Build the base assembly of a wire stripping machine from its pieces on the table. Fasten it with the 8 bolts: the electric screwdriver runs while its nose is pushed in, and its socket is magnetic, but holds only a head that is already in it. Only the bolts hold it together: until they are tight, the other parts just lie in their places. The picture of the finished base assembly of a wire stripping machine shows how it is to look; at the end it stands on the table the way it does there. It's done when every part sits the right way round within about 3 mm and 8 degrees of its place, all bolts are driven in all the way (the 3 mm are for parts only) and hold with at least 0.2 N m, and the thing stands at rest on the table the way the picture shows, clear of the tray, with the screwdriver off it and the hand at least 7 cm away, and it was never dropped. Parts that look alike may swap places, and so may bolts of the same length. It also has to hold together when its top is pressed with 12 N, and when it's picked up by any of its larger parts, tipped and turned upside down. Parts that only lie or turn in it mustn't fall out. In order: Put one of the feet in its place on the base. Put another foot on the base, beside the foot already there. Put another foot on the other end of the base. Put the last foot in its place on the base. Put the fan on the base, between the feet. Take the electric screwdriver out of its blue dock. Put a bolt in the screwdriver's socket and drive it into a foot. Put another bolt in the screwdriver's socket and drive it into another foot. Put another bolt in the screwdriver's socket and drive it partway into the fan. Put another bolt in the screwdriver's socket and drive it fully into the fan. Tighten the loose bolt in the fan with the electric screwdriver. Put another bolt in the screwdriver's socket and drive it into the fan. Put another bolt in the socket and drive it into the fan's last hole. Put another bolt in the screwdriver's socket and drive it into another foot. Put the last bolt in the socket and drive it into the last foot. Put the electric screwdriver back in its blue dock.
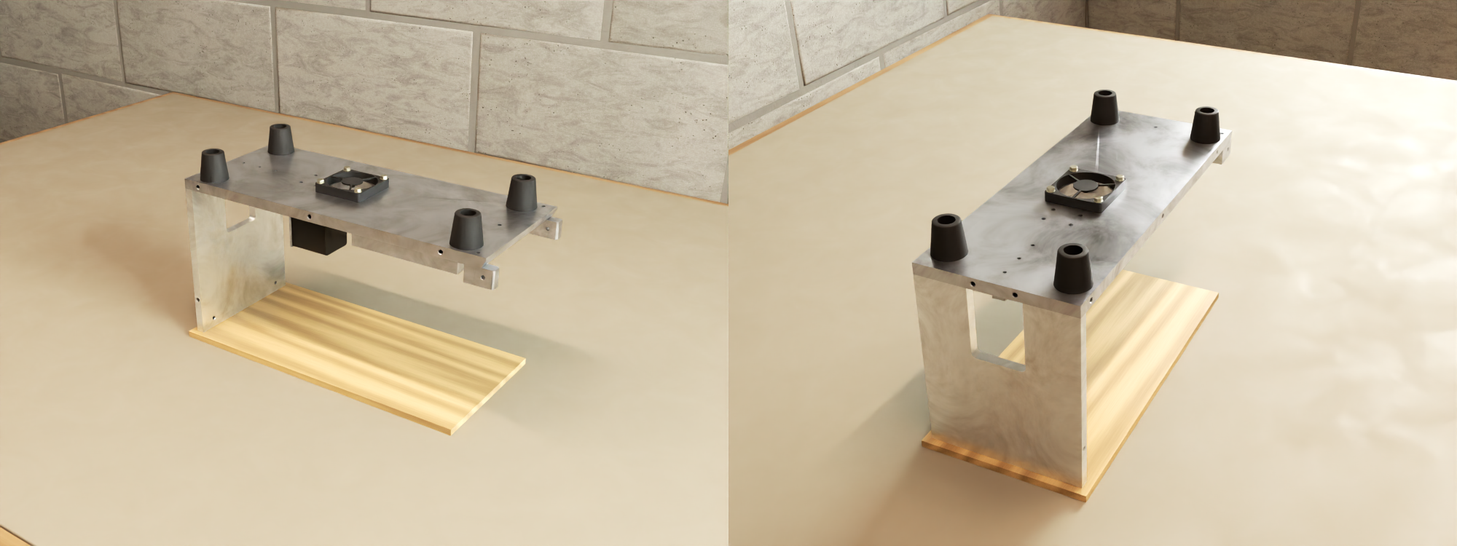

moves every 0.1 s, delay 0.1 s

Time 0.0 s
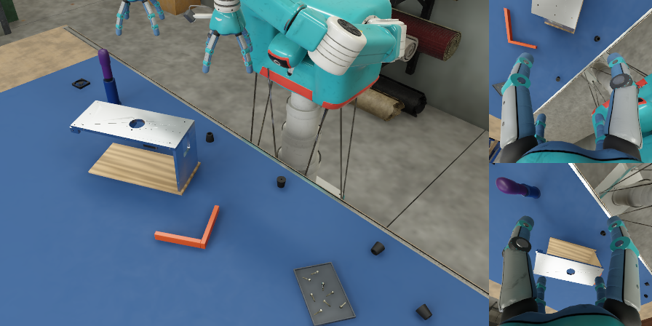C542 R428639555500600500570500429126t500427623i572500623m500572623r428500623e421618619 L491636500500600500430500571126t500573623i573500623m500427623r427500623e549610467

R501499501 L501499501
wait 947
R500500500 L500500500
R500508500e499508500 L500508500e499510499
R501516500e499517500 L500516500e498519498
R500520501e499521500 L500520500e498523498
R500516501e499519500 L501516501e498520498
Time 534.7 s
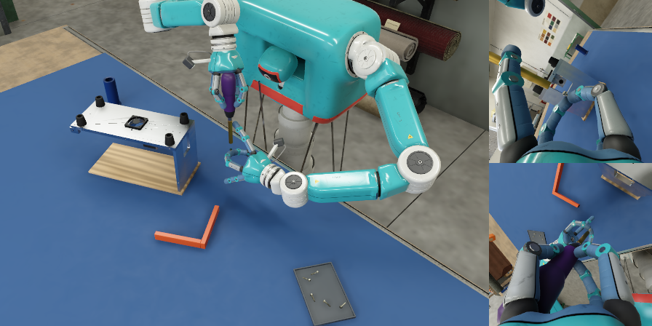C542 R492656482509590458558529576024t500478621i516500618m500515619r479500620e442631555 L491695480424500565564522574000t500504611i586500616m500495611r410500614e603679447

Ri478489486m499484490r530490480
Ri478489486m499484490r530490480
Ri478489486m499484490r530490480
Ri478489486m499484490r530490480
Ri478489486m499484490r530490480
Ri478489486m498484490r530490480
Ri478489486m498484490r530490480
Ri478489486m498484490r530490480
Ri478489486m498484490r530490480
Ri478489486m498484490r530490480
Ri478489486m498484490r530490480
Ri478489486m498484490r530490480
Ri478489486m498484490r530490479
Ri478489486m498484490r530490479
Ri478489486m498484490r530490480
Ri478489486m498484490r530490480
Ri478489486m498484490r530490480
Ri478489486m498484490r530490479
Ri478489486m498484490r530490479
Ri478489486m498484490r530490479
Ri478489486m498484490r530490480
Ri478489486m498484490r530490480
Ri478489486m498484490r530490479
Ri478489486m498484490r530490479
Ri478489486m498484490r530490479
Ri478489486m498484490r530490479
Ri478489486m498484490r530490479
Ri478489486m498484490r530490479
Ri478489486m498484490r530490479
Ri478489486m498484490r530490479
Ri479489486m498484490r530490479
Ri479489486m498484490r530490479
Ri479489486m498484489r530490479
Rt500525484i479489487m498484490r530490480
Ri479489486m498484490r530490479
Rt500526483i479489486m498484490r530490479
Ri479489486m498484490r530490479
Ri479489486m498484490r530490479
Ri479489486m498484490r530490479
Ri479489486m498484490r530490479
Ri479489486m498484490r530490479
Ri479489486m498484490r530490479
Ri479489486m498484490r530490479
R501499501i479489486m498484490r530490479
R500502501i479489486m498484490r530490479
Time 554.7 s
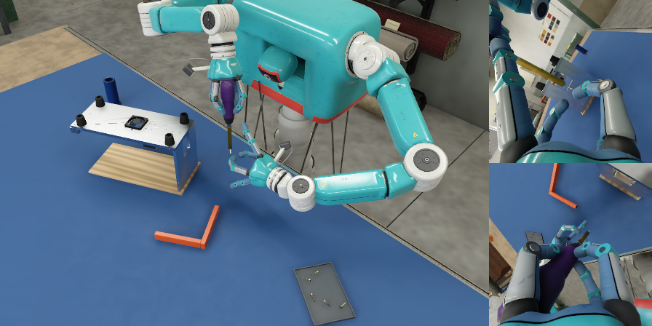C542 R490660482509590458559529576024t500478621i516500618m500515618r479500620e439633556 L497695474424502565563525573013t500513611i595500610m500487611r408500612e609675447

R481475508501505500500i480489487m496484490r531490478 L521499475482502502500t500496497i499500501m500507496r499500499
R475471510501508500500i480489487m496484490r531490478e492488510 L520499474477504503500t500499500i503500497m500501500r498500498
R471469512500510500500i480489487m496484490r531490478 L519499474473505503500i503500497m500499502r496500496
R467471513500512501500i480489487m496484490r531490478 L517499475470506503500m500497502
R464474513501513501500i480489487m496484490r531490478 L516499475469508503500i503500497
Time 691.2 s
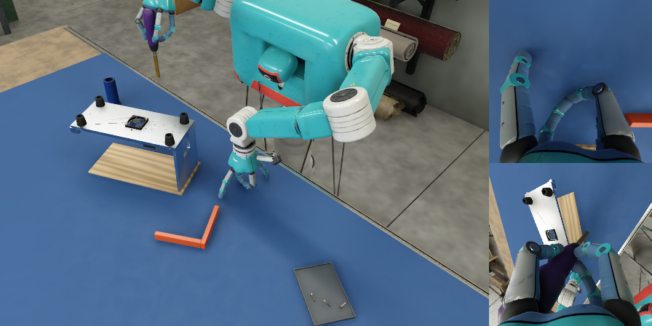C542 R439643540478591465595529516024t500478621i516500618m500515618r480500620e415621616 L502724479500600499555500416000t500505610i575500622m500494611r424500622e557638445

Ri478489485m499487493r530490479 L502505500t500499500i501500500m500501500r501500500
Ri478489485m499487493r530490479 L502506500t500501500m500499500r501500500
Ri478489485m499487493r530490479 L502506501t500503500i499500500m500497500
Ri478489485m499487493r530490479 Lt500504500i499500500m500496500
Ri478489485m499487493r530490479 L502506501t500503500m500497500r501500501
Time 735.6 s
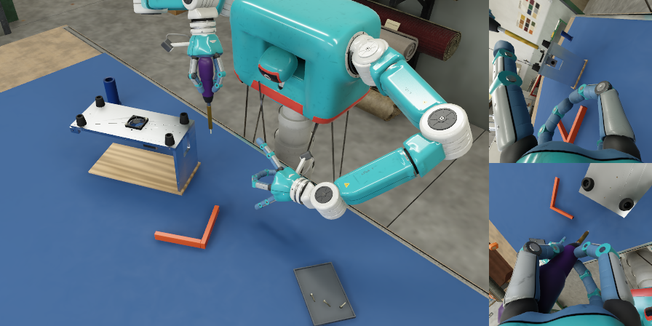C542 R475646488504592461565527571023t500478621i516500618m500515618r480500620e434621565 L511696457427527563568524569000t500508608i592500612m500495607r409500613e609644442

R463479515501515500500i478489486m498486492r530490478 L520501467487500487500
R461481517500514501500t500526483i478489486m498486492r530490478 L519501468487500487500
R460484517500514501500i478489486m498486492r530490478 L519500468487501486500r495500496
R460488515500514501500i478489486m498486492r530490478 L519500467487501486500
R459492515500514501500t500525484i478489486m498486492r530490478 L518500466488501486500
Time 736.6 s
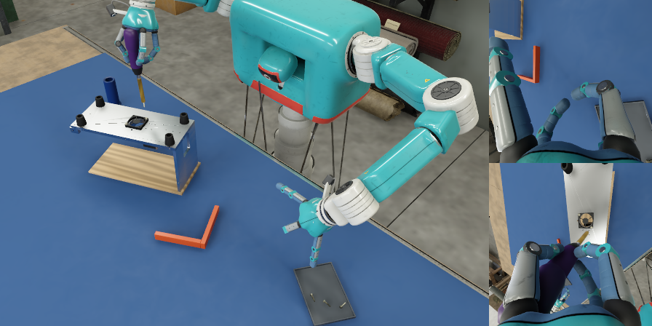C542 R431641504482591464592529527023t500478621i516500618m500515618r480500620e420620588 L531701418458583536581516557008t500511611i596500609m500489611r404500609e606631443

R482513507500506501500t500525484i478489486m498486492r530490478 L516505468487501486500
R489511505500504500500i478489486m498486492r530490478 L516505469487501486500
R496507504499502500500i478489486m498486492r530490478 L517506469488501487500
R499504502t500526483i478489486m498486492r530490478 L517507469488502487500
R501501501i478489486m498486492r530490478 L515510471488502487500e480500497
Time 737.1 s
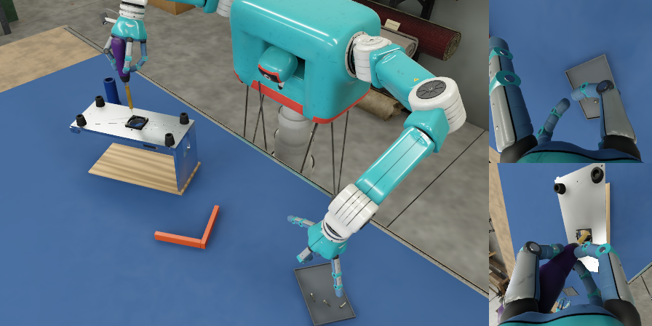C542 R425648507479591464593529520023t500478621i516500618m500515618r480500620e418623592 L541706399482597516585507552008t500511611i596500609m500489611r404500609e597631441

Ri478489486m498486492r530490478 L514514473489501488500
R501497501t500525484i478489486m498486492r530490478 L511514476491500490500
Ri478489486m498486492r530490478 L509513481493500492500
R501497501i478489486m498486492r530490478 L507511488496501495500
Rt500526483i478489486m498486492r530490478 L504508493498500498500
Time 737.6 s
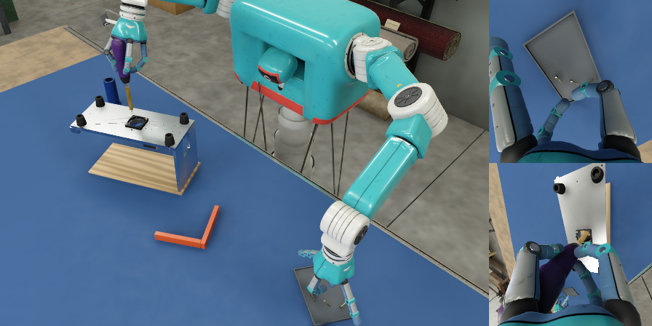C542 R425648507479591464593529521023t500478621i516500618m500515618r480500620e418624592 L546714387499600501586500550008t500511611i596500609m500489611r404500609e588634440

Ri478489486m498486492r530490478 L502504497499500499500
Ri478489486m498486492r530490478
Rt500525484i478489486m498486492r530490478
Ri478489486m498486492r530490478
Ri478489486m498486492r530490478
Rt500526483i478489486m498486491r530490478
Ri478489486m498486491r530490478
Ri478489486m498486492r530490478
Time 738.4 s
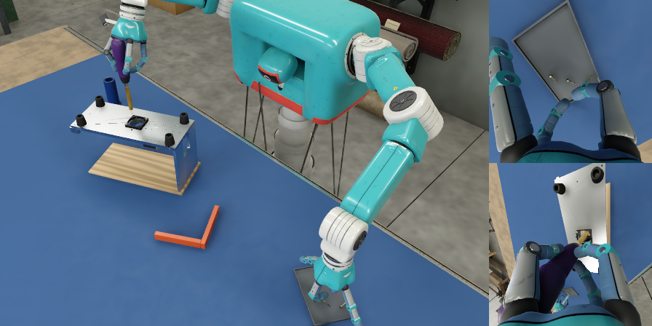C542 R425648507480591464593529521023t500478621i516500618m500515618r480500620e418624592 L547715386500600501586499550008t500511611i596500609m500489611r404500609e588635440

Rt500525484i478489486m498486492r530490478
Ri478489486m498486492r530490478
Ri478489486m498486492r530490478
Rt500526483i478489486m498486492r530490478
Ri478489486m498486492r530490478
Ri478489486m498486492r530490478
Rt500525484i478489486m498486492r530490478
Ri478489486m498486492r530490478
Ri478489486m498486492r530490478
Rt500526483i478489486m498486492r530490478
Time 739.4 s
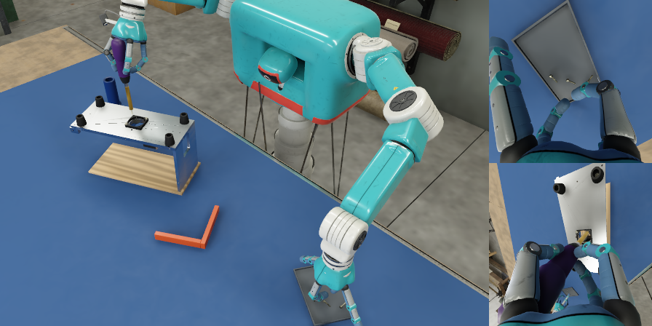C542 R425648507480591464593529521023t500478621i516500618m500515618r480500620e418624592 L547715386500600501586499550008t500511611i596500609m500489611r404500609e588635440

Ri478489486m498486492r530490478
Rt500525484i478489486m498486492r530490478
Ri478489486m498486492r530490478
R502498500i478489486m498486492r530490478
R503499500t500526483i478489486m498486492r530490478
R503499501i478489486m498486492r530490478
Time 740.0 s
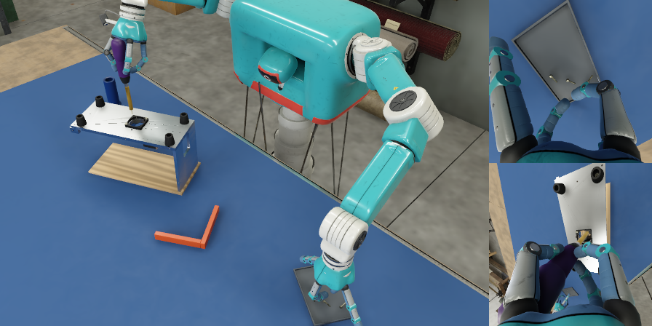C542 R425648506480591464593529521023t500478621i516500618m500515618r480500620e418624591 L547715386500600501586499550008t500511611i596500609m500489611r404500609e588635440

R502500501t500525484i478489486m498486492r530490478
R501500501i478489486m498485492r530490478
R501500501i478489486m498486492r530490478
Ri478489486m498486492r530490478
R500499502i478489486m498485492r530490478
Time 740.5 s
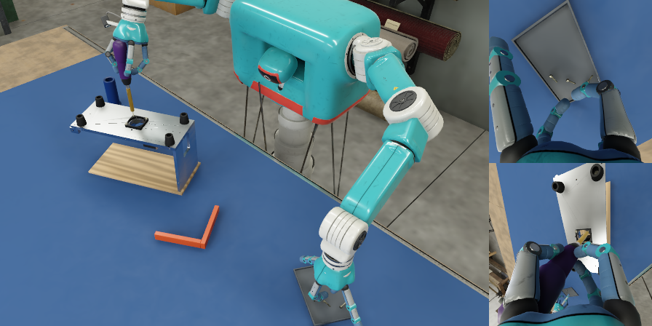C542 R426649506479591464593529521023t500478621i516500618m500515618r480500620e418624591 L547715386500600501586499550008t500511611i596500609m500489611r404500609e588635440

Ri478489486m498485492r530490478
R501498502i478489486m498485492r530490478
R501498502i478489486m498485492r530490478
R501497503i478489486m498485492r530490478
R500498503i478489486m498485492r530490478
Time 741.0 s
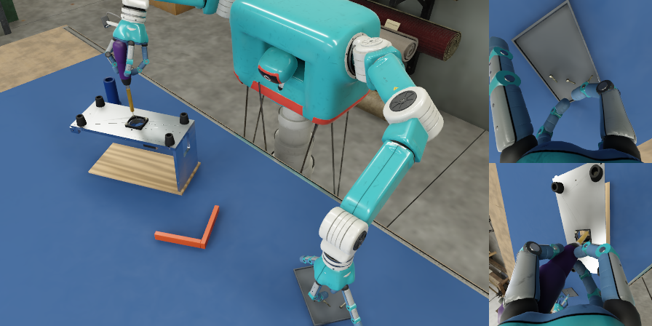C542 R425649507479591464593529520023t500478621i516500618m500515618r480500620e417624592 L547715386500600501586499550008t500511611i596500609m500489611r404500609e588635440

Ri478489486m498485492r530490478
R501498500i478489486m498485492r530490478
R502499500i478489486m498485492r530490478
R502500500i478489486m498485492r530490478
R501501500i478489486m498485492r531490478
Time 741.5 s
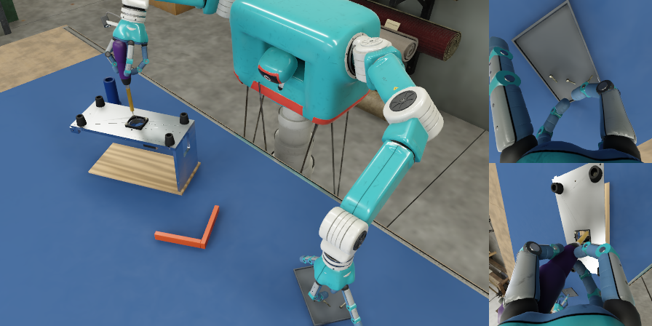C542 R425649507479591464593529520023t500478621i516500618m500515618r480500620e417624592 L547715386500600501586499550008t500511611i596500609m500489611r404500609e588635440

R501502500i478489486m498485492r531490478
R501504500i478489486m498485492r531490478
R500498501i478489486m498485492r530490478
R500496500i478489486m498485492r531490478
Ri478489486m498485492r531490478
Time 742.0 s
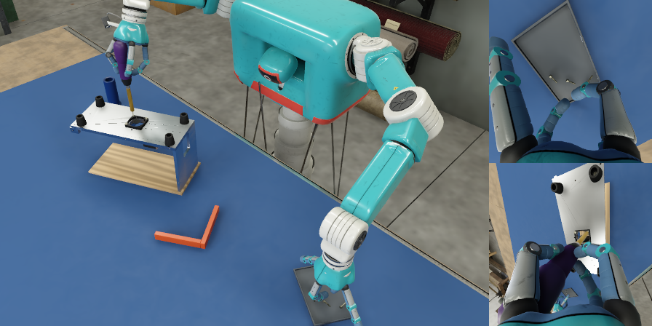C542 R425649507479591464593529521023t500478621i516500618m500515618r480500620e418624592 L547715386500600501586499550008t500511611i596500609m500489611r404500609e588635440

R501498501i478489486m498485492r531490478
Ri478489486m498485492r530490478
Ri478489486m498485492r530490478
Ri478489486m498485492r531490478
Ri478489486m498485491r531490478
R502497501i478489486m498485492r531490478
R502495500i478489486m498485492r531490478
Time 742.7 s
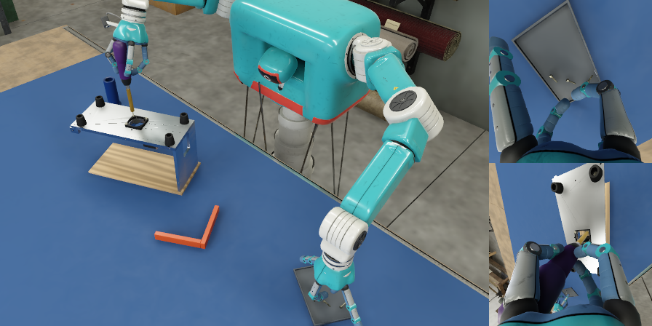C542 R425650507480591464593529520023t500478621i516500618m500515618r480500620e417625592 L547715386500600501586499550008t500511611i596500609m500489611r404500609e588635440

R501494500i478489486m498485491r531490478
R501494500i478489486m498485491r531490478
R501495501i478489486m498485491r531490478
Ri478489486m498485491r531490478
Ri478489486m498485491r531490478
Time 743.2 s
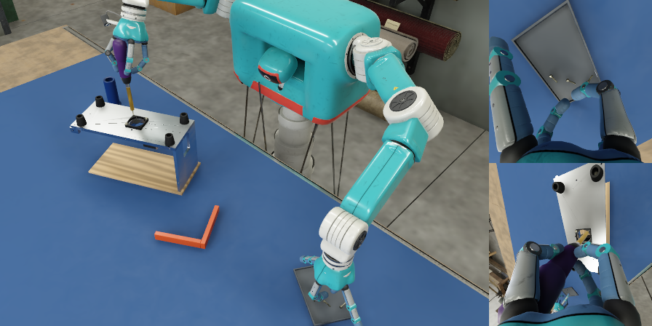C542 R426648507480591464593529521023t500478621i516500618m500515618r480500620e418624591 L547715386500600501586499550008t500511611i596500609m500489611r404500609e588635440

Ri478489486m498485491r531490478
Ri478489486m498485491r531490478
Ri478489486m498485491r531490478
Ri478489486m498485491r531490478
Ri478489486m498485491r531490478
Ri478489486m498485491r531490478
Ri478489486m498485491r531490478
Ri478489486m498485491r531490478
Ri478489486m498485491r531490478
Ri478489486m498485491r531490478
Ri478489486m498485491r531490478
Ri478489486m498485491r531490478
Ri478489486m498485491r531490478
Ri478489486m498485491r531490478
Ri478489486m498485491r531490478
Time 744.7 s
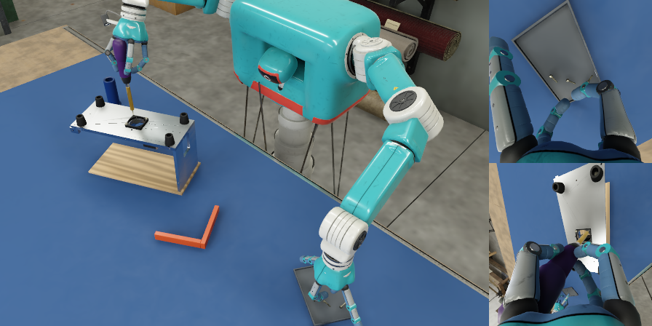C542 R426648507480591464593529521023t500478621i516500618m500515618r480500620e418624591 L547715386500600501586499550008t500511611i596500609m500489611r404500609e588635440

Ri478489486m498485491r531490478
Ri478489486m498485491r531490478
Ri478489486m498485491r531490478
Ri478489486m498485491r531490478
Ri478489486m498485491r531490478
Ri478489486m498485491r531490478
Ri478489486m498485491r531490478
Ri478489486m498485491r531490478
Ri478489486m498485491r531490478
Ri478489486m498485491r531490478
Ri478489486m498485491r531490478
Ri478489486m498485491r531490478
Ri478489486m498485491r531490478
Ri478489486m498485491r531490478
Ri478489486m498485491r531490478
Ri478489486m498485491r531490478
Ri478489486m498485491r531490478
Ri478489486m498485491r531490478
Ri478489486m498485491r531490478
Ri478489486m498485491r531490478
Ri478489486m498485491r531490478
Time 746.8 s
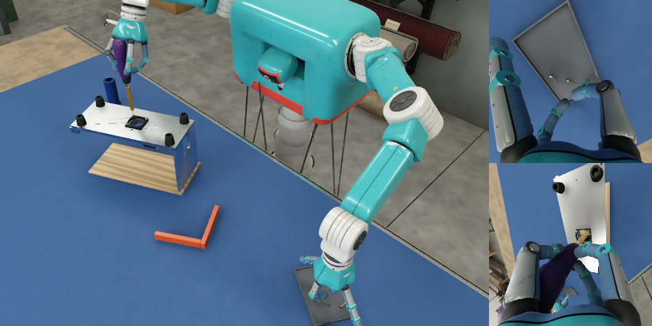C542 R426648507480591464593529521023t500478621i516500618m500515618r480500620e418624591 L547715386500600501586499550008t500511611i596500609m500489611r404500609e588635440

Ri478489486m498485491r531490478
Ri478489486m498485491r531490478
Ri478489486m498485491r531490478
Ri478489486m498485491r531490478
Ri478489486m498485491r531490478
Ri478489486m498485491r531490478
Ri478489486m498485491r531490478
Ri478489486m498485491r531490478
Ri478489486m498485491r531490478
Ri478489486m498485491r531490478
Ri478489486m498485491r531490478
R501499501i478489486m498485491r531490478
Ri478489486m498485491r531490478
R501500501i478489486m498485491r531490478
R501500500i478489486m498485491r531490478
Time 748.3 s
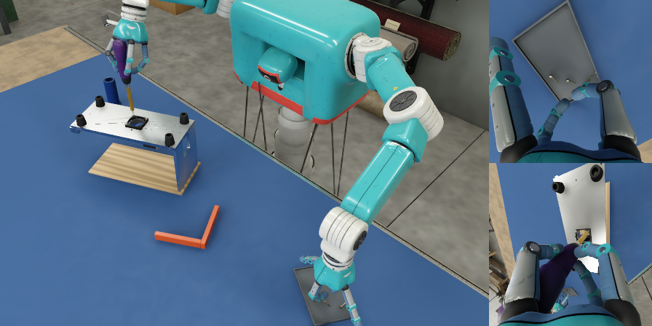C542 R426649507479591464593529521023t500478621i516500618m500515618r480500620e418624592 L547715386500600501586499550008t500511611i596500609m500489611r404500609e588635440

R500500501i478489486m498485491r531490478
Ri478489486m498485491r531490478
R501498502i478489486m498485491r531490478
R501498503i478489486m498485491r531490478
Ri478489486m498485491r531490478
